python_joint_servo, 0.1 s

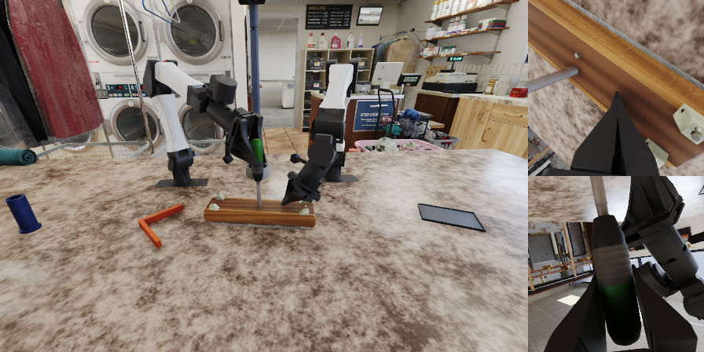R joints 46 -14 125 4 88 0, 340 -3 949, 61 68 -42, -74 67 1, 33. L joints 24 9 115 33 62 31, 335 69 822, 12 -56 -82, 2 83 -56, 0. Camera 922 -11 1167, -91 4 -41, 5 100 -1
right.servo_j([0.801, -0.250, 2.181, 0.071, 1.536, -0.003])
right.gripper.move(0.033)
left.servo_j([0.419, 0.165, 2.015, 0.572, 1.087, 0.538])
left.gripper.move(0.000)

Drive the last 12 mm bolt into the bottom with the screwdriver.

right.servo_j([0.801, -0.245, 2.179, 0.072, 1.536, -0.003])
right.gripper.move(0.023)
